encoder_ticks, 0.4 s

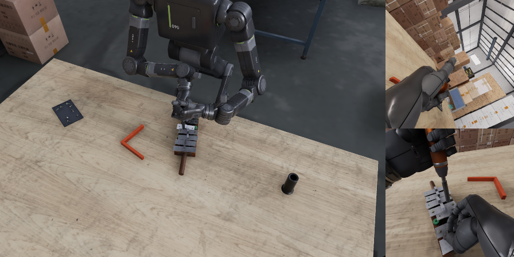R joints 28 5 -80 109 -22 -84 119, 344 153 48, 27 62 -74, 92 -38 1, 0, tips 19 40 106, 19 50 107, 7 45 64, -11 42 58, -22 42 52. L joints 6 24 -5 106 118 -52 21, 411 100 234, -23 -94 26, -97 24 1, 0, tips 67 -95 79, 22 -32 70, 5 -30 61, -11 -29 59, -29 -50 72. Torso joints 282. Base. Camera 1167 517 1083, -58 -25 -77, -40 91 1
2371,2104,1143,3292,1798,1095,3406,0,19,40,106,19,50,107,7,45,64,-11,42,58,-22,42,52,2119,2322,1986,3258,3390,1455,2286,0,67,-95,79,22,-32,70,5,-30,61,-11,-29,59,-29,-50,72,282,0,0,2048

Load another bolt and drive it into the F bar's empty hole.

2370,2104,1141,3286,1797,1098,3408,0,18,43,104,20,48,106,7,45,64,-11,42,58,-21,41,53,2137,2330,1982,3222,3400,1455,2331,0,64,-96,80,22,-35,64,5,-33,58,-11,-31,56,-29,-50,72,282,0,0,2048
